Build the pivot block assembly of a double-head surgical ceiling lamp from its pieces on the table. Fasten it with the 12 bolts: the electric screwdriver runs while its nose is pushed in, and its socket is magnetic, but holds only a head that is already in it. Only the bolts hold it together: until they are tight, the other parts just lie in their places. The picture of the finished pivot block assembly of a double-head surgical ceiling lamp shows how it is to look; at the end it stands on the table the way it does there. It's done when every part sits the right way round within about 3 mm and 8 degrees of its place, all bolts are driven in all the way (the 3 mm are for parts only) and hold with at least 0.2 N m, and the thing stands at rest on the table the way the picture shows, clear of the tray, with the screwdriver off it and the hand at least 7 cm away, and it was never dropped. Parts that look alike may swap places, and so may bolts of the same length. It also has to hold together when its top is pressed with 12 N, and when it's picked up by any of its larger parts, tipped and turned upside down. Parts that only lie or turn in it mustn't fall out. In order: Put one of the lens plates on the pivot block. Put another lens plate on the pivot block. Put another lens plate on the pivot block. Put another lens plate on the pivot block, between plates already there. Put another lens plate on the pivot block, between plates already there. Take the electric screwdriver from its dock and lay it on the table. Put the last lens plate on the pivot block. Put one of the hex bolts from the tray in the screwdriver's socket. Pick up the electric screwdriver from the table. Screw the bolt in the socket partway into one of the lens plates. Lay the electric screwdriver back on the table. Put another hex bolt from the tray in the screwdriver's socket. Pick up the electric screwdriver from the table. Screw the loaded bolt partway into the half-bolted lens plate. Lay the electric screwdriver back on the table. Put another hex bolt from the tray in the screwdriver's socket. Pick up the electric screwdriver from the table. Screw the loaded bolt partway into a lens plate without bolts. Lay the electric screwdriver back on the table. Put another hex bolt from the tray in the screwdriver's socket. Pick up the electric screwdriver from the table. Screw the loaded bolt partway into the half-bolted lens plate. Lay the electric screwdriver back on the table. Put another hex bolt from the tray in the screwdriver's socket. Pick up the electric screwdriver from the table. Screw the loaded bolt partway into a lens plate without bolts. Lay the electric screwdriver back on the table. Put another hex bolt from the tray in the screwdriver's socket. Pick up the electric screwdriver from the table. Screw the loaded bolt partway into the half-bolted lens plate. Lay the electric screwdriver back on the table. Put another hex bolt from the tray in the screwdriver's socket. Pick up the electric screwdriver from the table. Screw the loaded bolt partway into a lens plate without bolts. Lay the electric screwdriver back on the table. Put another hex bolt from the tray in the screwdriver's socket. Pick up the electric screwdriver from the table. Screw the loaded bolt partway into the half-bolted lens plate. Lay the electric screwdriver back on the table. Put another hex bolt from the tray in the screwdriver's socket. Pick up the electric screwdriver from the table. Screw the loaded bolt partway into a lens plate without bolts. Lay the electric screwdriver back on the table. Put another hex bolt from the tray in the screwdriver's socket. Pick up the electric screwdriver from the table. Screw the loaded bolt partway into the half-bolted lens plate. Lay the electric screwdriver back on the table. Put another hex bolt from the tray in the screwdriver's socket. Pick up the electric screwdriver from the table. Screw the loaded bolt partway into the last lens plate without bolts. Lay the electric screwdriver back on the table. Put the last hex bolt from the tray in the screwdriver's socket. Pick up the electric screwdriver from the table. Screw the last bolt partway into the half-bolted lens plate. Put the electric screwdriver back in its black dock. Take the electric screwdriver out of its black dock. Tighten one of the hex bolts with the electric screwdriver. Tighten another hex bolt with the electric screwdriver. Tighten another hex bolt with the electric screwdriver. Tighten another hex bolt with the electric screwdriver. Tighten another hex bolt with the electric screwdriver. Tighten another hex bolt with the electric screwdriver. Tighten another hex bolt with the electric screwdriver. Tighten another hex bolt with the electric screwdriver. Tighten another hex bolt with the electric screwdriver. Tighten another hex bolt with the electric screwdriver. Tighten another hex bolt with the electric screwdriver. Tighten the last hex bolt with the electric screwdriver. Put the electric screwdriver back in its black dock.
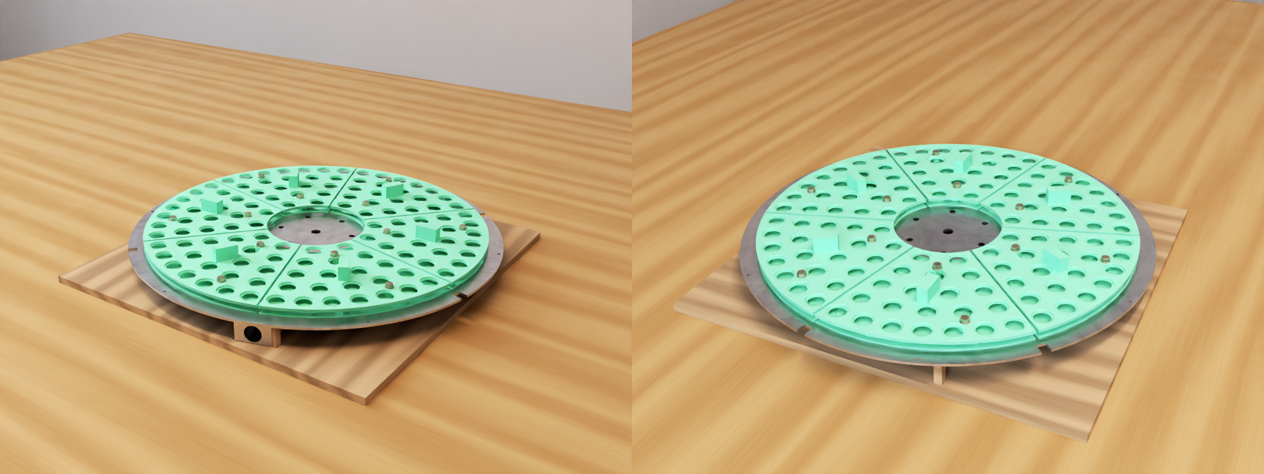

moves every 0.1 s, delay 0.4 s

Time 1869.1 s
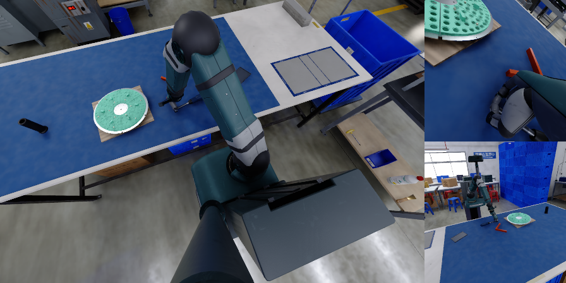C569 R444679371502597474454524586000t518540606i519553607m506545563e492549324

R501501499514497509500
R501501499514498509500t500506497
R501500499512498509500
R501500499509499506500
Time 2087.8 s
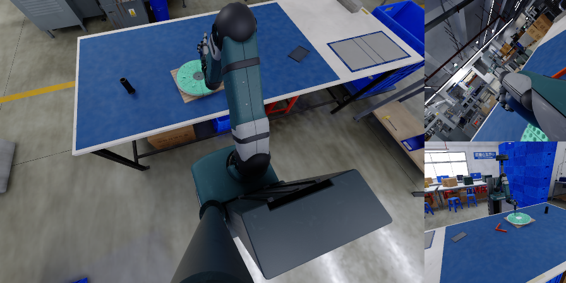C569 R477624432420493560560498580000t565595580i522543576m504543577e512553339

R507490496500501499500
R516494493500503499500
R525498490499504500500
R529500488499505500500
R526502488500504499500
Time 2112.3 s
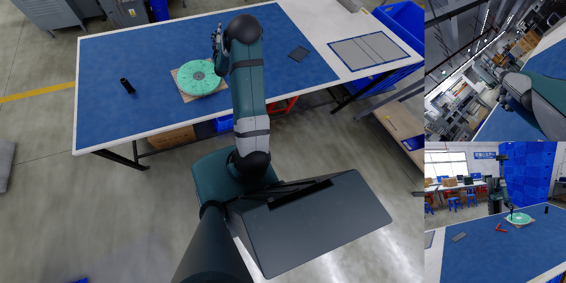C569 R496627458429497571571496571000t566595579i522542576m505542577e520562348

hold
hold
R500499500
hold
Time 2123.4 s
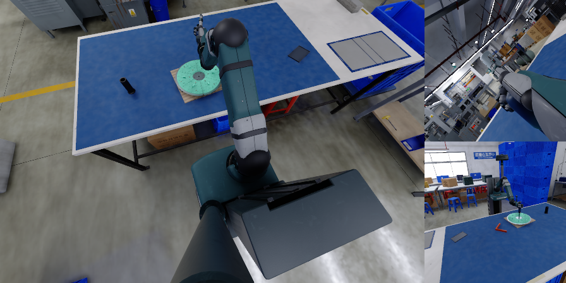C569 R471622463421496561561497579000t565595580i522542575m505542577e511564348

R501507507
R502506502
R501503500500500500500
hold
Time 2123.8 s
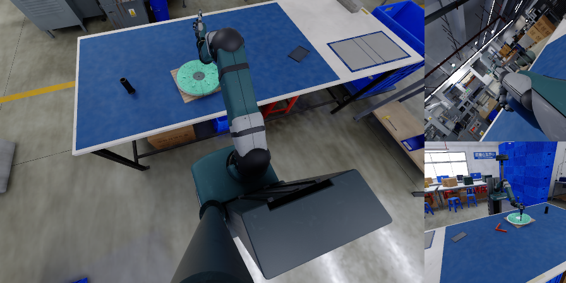C569 R470622474422495562562497578000t565595580i522542575m505542577e511572352

hold
hold
hold
hold
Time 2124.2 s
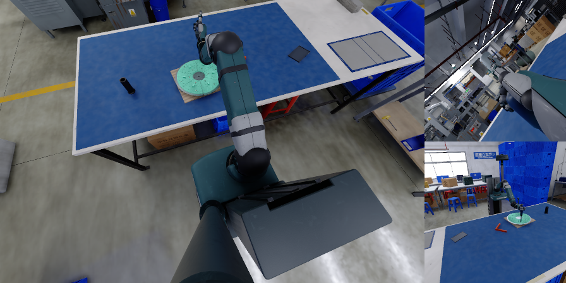C569 R471625475422495562562497578000t565595580i522542575m505542577e511575354

hold
hold
hold
hold
hold
R501499499500500499500
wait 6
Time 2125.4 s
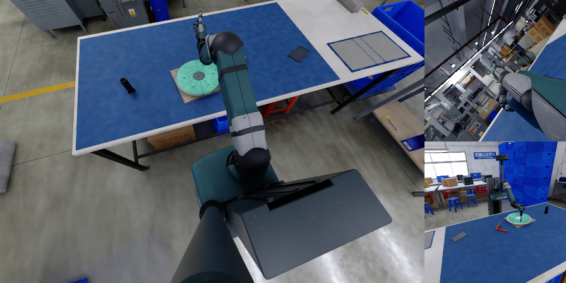C569 R471625475422495562562496578000t565595580i522542575m505542577e511575354

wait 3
R500501500
R500504500
R500506500
R500508499
R500508500
hold
R500506500
hold
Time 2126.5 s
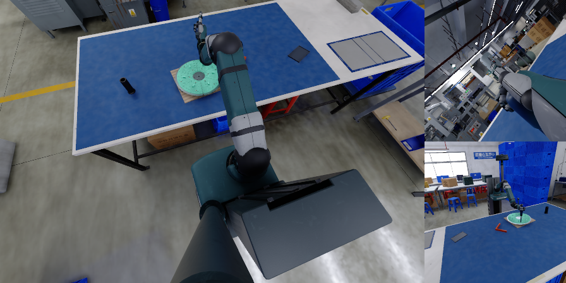C569 R471625475422495562562496578000t565595580i522542575m505542577e511576354

R500507500
hold
R501505500
R501506500
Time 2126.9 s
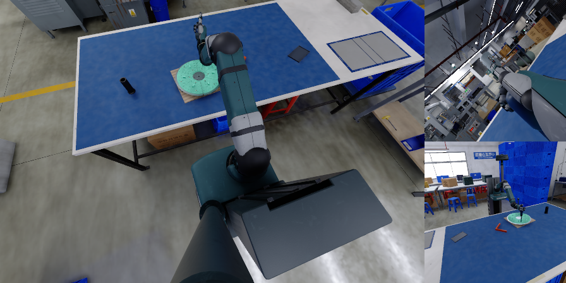C569 R471626475422496562562496578000t566595580i522542575m505542577e510576355

hold
R500506500
R500506500
R500507500
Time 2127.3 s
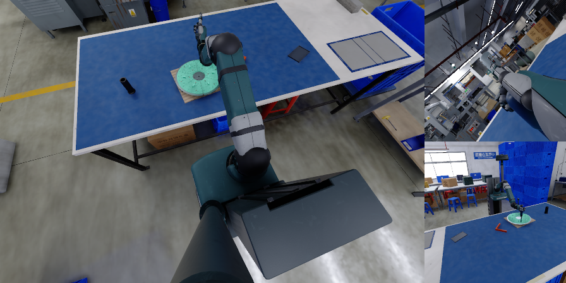C569 R471627475422496562562496578000t566595580i522542575m505542577e510576355

hold
hold
hold
R501507500
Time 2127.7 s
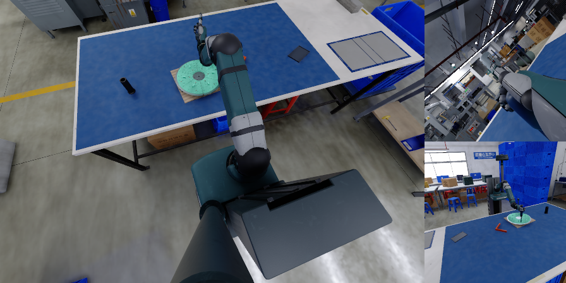C569 R471627475422496562562496578000t566595580i522542575m505542577e510577355

hold
hold
hold
R500507500
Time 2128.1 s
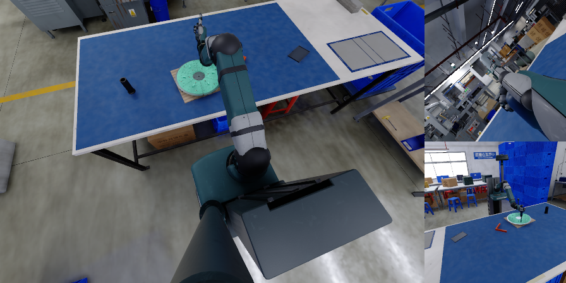C569 R471627475422496562562496578000t566595580i522542575m505542577e510577355

hold
hold
hold
R501507500
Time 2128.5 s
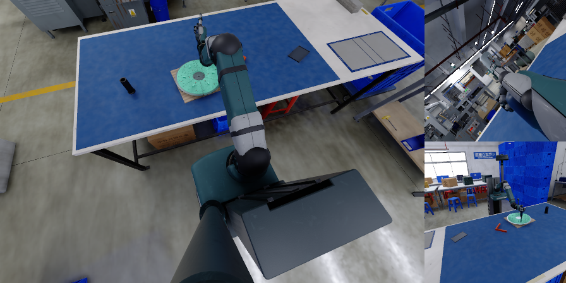C569 R471627475422496562562496578000t566595580i522542575m505542577e510577355

hold
hold
hold
hold
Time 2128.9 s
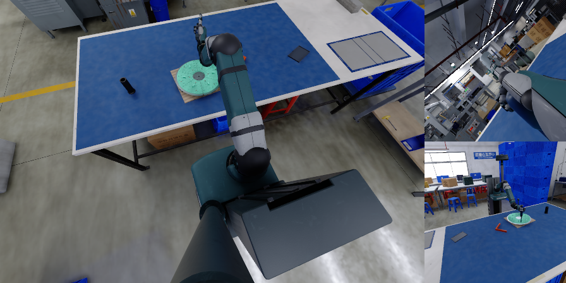C569 R470628475422497562562496578000t566595580i522542575m505542577e510577355

Rm500501493
hold
hold
R502507500500500501500
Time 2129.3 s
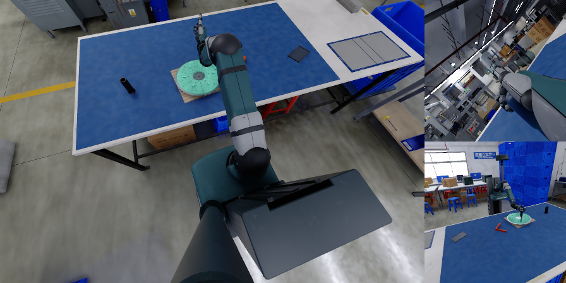C569 R470628475422496562562496578000t566595580i522542575m505542577e510577355

R501506500
R501503501
R501497501
R501494500
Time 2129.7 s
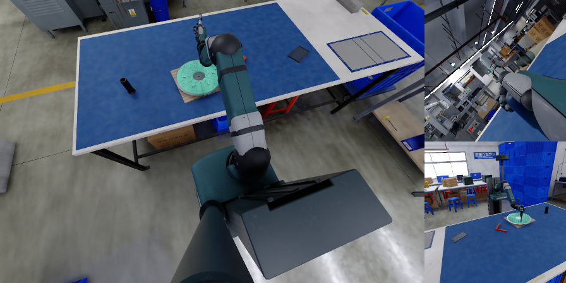C569 R470628475422497562562496578000t566595580i522542575m505542577e510577355

R501492499
R500492499
hold
hold
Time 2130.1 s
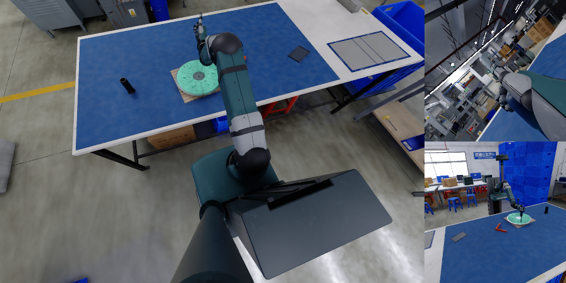C569 R471627475422497562562496578000t565595580i522542575m505542577e511576354

hold
hold
hold
R500498500
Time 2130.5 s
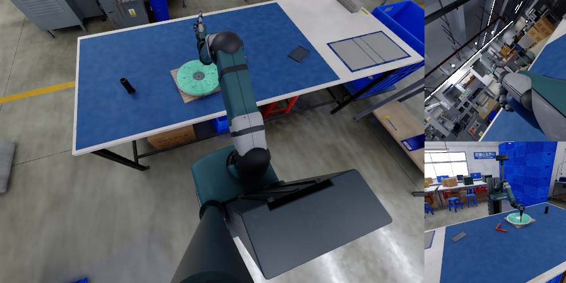C569 R471625475422495562562496578000t565595580i522542575m505542577e511575354

R500492500
R499488497
R493490490500499499500
R486495482500497499500
R481497475499496500500
R480497470499496500500
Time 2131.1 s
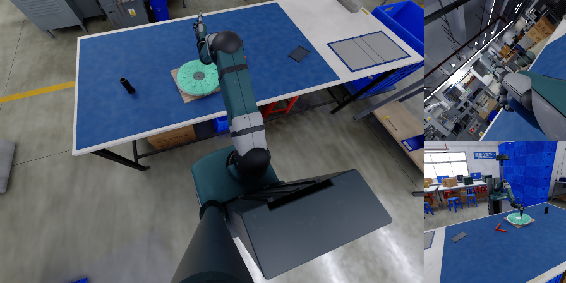C569 R471624475422495562562496578000t565595580i522542575m505542577e511574353

R478498469500495499500
R478501471500496499500
R481504477500496500500
R486506484500497500500
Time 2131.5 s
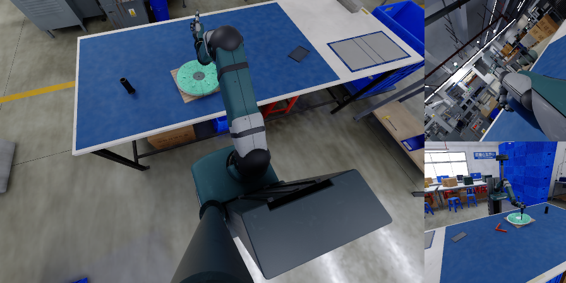C569 R466621468420496560560496580000t565595580i522542575m505542577e509569350

R492509492
R496509497
R499505499
hold
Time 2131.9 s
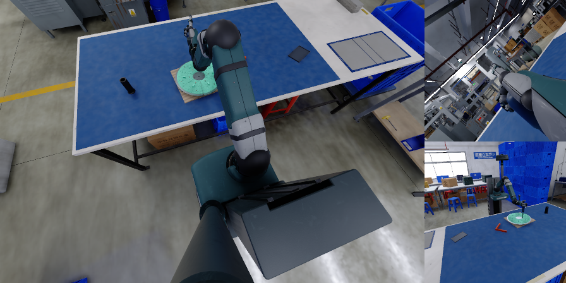C569 R458621456417495555555496583000t565595580i522542575m505542577e506564346

hold
hold
hold
hold
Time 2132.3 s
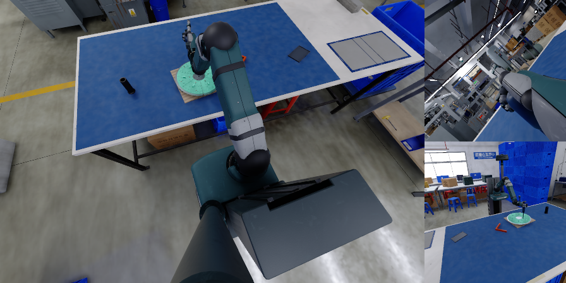C569 R456625454416495554554496584000t565595580i522542575m505542577e505565347

hold
R500500500
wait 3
R500502500
R500505500
R500506500
R500508500
hold
hold
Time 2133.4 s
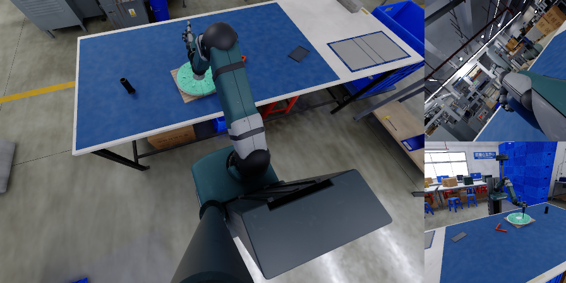C569 R456625454416495554554496584000t565595580i522542575m505542577e505566347

hold
R501506500
hold
hold
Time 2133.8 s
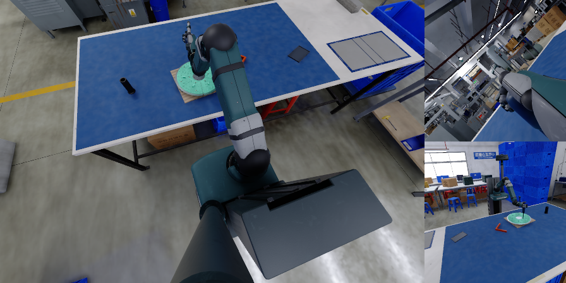C569 R456626455416496554554495584000t566595580i522542575m505542577e504567348

R500505500
R500506500
hold
hold
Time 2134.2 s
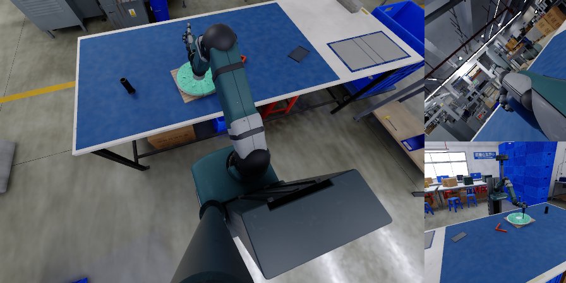C569 R456627455416496554554496584000t566595580i522542575m505542577e505567348

R501506500
hold
hold
R500506500
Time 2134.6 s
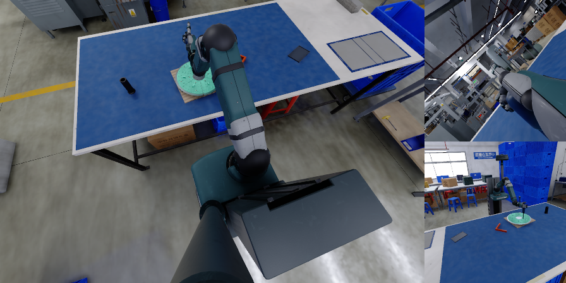C569 R456627455416496554554496584000t566595580i522542575m505542577e504567348

hold
hold
R501506500
hold
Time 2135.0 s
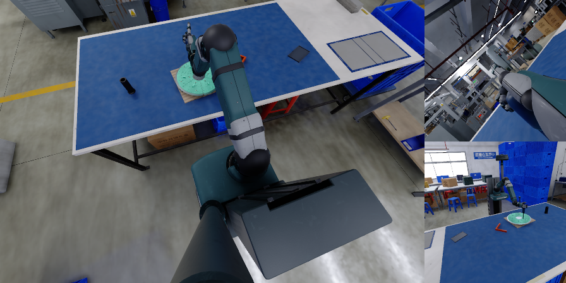C569 R456627455416497554554496584000t566595580i522542575m505542577e504567348

R501506500
hold
R500507500
hold
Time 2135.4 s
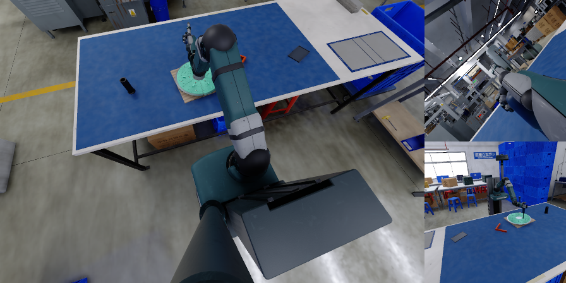C569 R456627455416497554554496584000t566595580i522542575m505542577e504567348

Rm500501493
Ri500500494
R503506501
hold
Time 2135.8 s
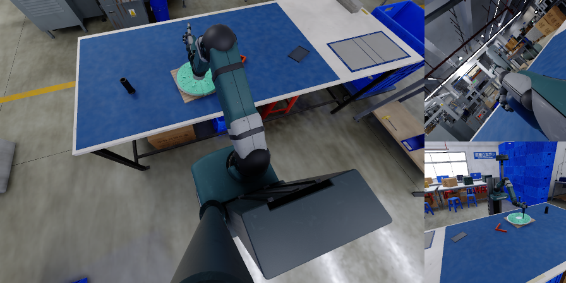C569 R456628455416497554554496584000t566595580i522542575m505542577e504567348

hold
hold
hold
hold
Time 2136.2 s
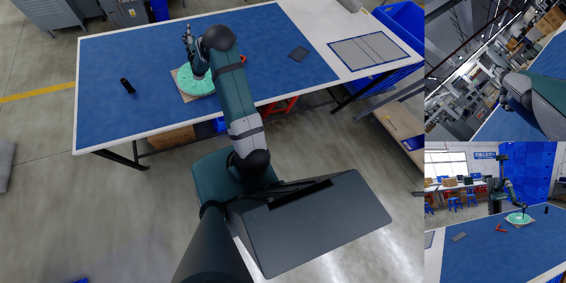C569 R455628455416497554554495584000t566595580i522542575m505542577e504567348

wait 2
R501505500
R501500500
R501496500
R501493500
R500493500
R500493499
hold
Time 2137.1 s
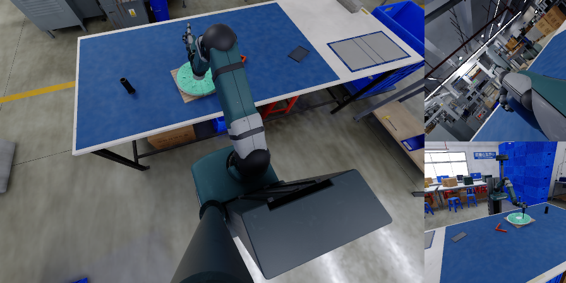C569 R456627454416497554554496584000t566595580i522542575m505542577e504567348

R500499500
hold
hold
hold
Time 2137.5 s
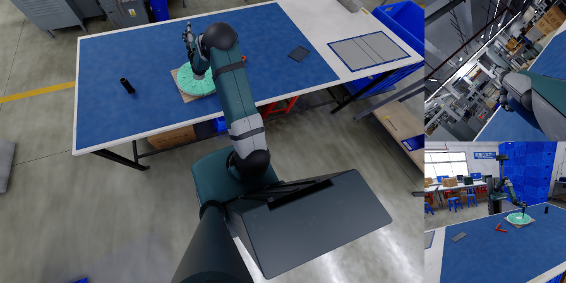C569 R456625454416495554554496584000t565595580i521542575m505542576e505565347

R500495500
R499490501
R493489503500499499500
R484493506500498499500
R476497510499497499500
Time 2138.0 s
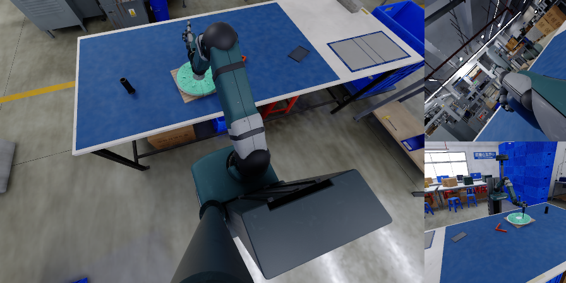C569 R456625454416495554554496584000t565595580i521542575m505542576e505565347

R472499513499497500500
R474500511499497500500
R480503507500498499500
R488506504500499499500
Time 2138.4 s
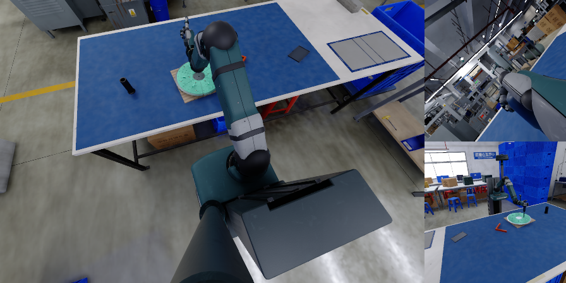C569 R453621456415495553553495585000t565595580i521542575m505542576e504565346

R495508501
R499506500
hold
hold
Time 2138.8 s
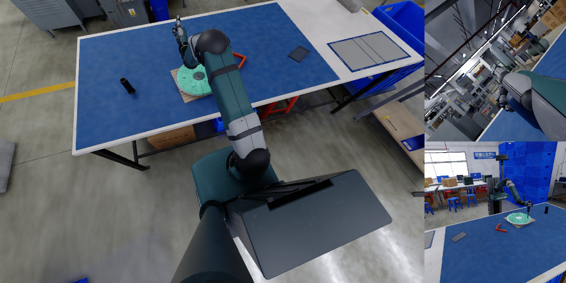C569 R442622460413496549549496587000t565595580i521542575m505542576e500571348

hold
hold
hold
hold
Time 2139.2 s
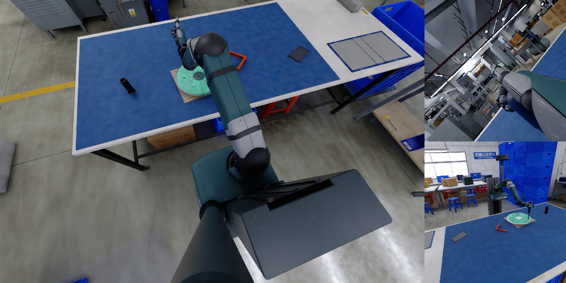C569 R441624461413496549549496587000t565595580i521542575m505542576e499573349

hold
hold
hold
R500500499
R501500499499500501500
R501500499
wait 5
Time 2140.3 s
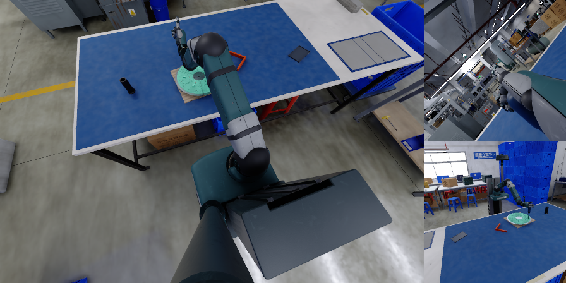C569 R441624460413495549549497587000t565595580i521542575m505542576e499573349

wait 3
R501501499
R501503499
R500505500
R500507500
R500508500
hold
hold
R500505500
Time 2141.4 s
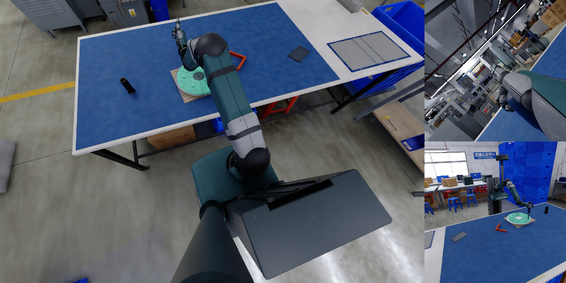C569 R441625460413495549549497587000t565595580i521542575m505542576e499573349

R500506500
R500506500
hold
hold
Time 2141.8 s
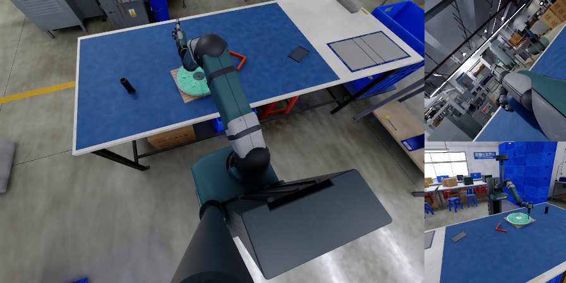C569 R441626460413496549549497587000t566595580i522542575m505542576e499574349

R501506500
hold
hold
R500506501
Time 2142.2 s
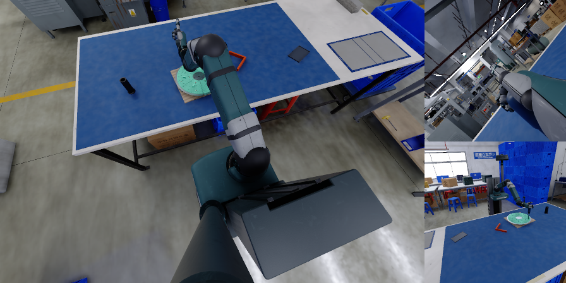C569 R441626460413496549549497587000t566595580i522542575m505542576e499574350

hold
R500506500
hold
R501506500
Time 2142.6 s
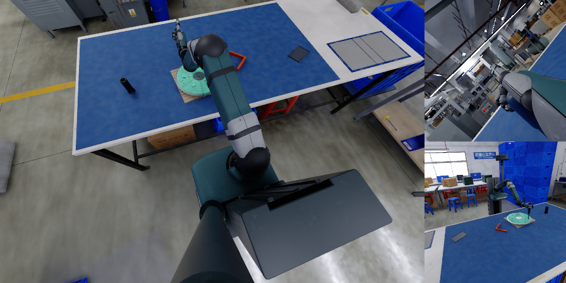C569 R441627460413496549549497587000t566595580i522542575m505542576e499574350

R501507500
hold
hold
hold
